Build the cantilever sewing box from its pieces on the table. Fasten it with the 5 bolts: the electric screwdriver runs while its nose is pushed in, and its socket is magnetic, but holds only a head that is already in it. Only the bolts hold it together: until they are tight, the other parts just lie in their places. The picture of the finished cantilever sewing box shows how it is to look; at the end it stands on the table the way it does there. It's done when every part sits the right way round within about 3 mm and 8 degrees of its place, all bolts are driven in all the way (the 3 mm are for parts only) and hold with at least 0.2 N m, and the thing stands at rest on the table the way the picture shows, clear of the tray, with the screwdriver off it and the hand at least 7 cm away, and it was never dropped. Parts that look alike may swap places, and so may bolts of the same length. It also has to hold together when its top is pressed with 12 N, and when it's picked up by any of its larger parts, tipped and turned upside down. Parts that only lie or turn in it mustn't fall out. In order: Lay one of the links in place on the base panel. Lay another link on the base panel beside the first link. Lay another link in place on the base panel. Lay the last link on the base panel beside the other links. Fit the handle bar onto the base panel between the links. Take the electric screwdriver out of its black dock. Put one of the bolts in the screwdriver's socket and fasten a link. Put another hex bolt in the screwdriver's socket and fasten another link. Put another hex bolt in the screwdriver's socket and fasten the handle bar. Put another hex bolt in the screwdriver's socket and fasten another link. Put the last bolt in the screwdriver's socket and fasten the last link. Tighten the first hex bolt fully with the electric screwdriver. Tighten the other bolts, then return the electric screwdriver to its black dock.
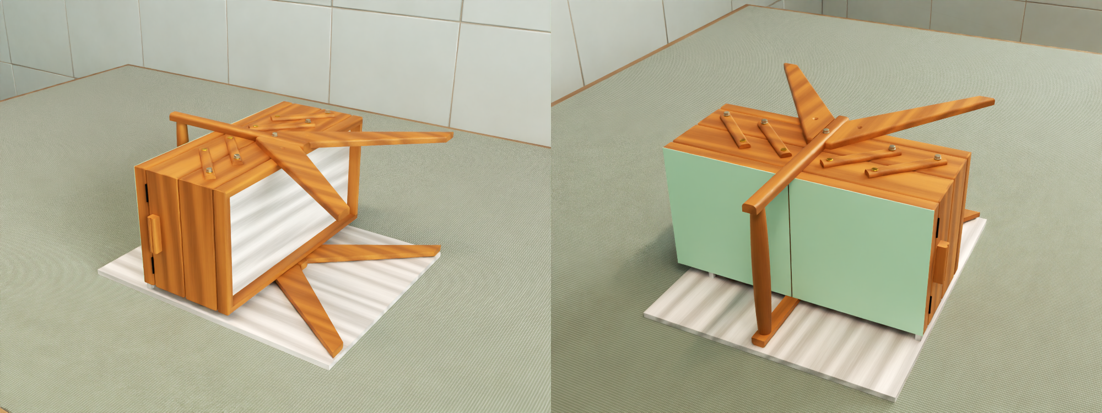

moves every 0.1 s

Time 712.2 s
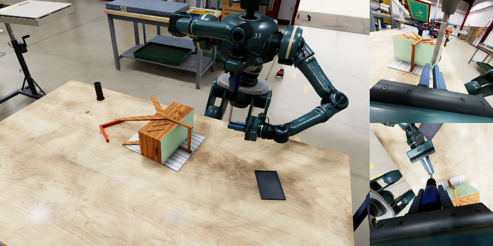C537 R550627473500600500439500421034e494581523 L549673473410513543543500590009e663650484

hold
L501500500
L508500496
R499499501 L517498492
R494499505500497500500 L526491490
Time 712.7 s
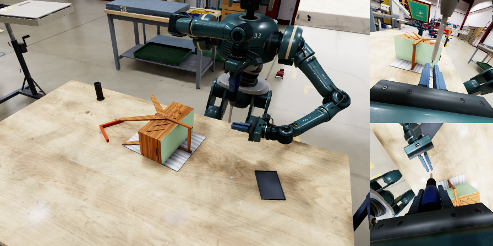C537 R549627474500600500440500420034e494581523 L554672470410513543543500590009e665649485

R487498509500492500500 L531483490
R479497514500488500500 L532475490e523477503
R473497519500485500500 L532470490
R470497521500483500500 L532468492
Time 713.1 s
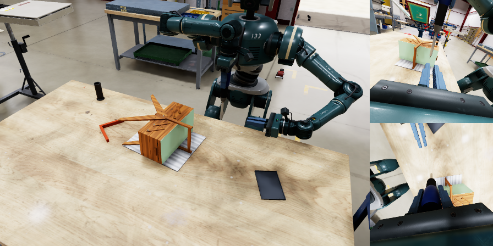C537 R539627480501600499457499410034e485582528 L568660466410513542543500590009e675640487

R469496521501482500500 L532467492
R469495521501482500500 L532468492
R468495522501482500500 L531468491
R468496521500482500500 L530469492
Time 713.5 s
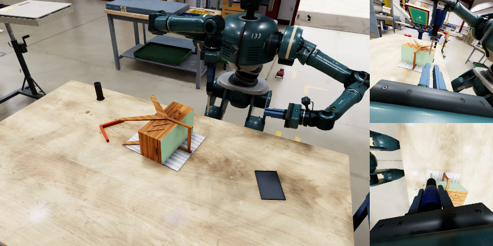C537 R525625490501600500483500401034e472584537 L583646462410513542543500590009e684629491

R467496520500482500500e475504526 L527472494
R468496520501482500500 L520480496
R468495521501483500500 L513487497
R469496521500483500500e481504529 L507494498
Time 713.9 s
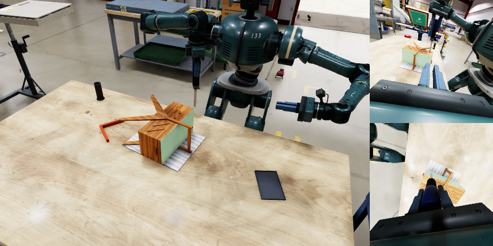C537 R510624499501600500511500401034e461587549 L590638460410513542543500590009e688623494

R469496521500482500500e483497533
R470495521500482500500
R471495522500482500500
R471498521501483500500
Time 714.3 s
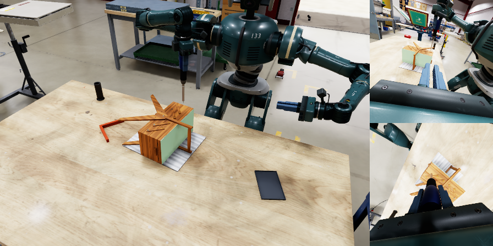C537 R497622508501600500538500407034e454589563 L591638460410513543543500590009e688622494

R473500519501485500500
R483507512500490500500e493506519
R493512505500495501500
R499509501
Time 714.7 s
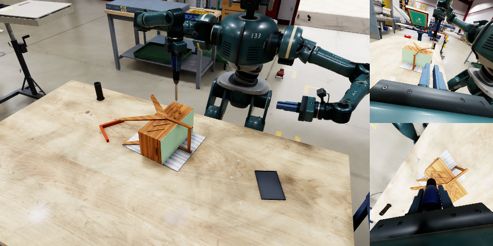C537 R491626513500600501550501413034e450592572 L591638460410513543543500590009e688622494

hold
hold
hold
R500499500
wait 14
R501500500
R502502501
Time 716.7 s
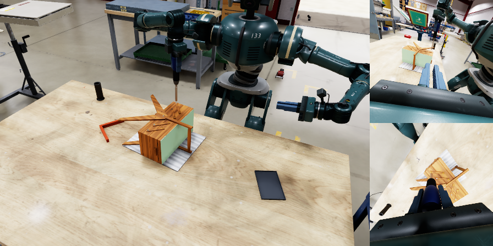C537 R491626513500600501549501413034e450592571 L591638460410513543543500590009e688622494

R502503502500500499500
R501503502
R500502501
R500501500
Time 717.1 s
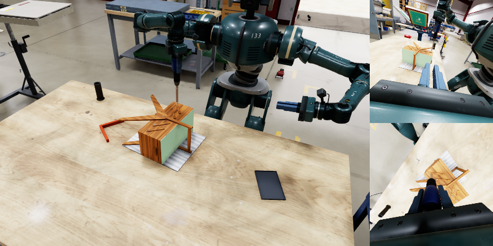C537 R491628513501600501549500413034e450593572 L591638460410513543543500590009e688622494

R500501500
hold
R500500499
R501500499
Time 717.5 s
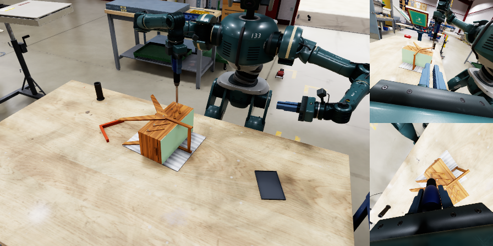C537 R491629513501600501549500413034e450593572 L591638460410513543543500590009e688622494

R502500500
R501500501
R500500501
R500500501
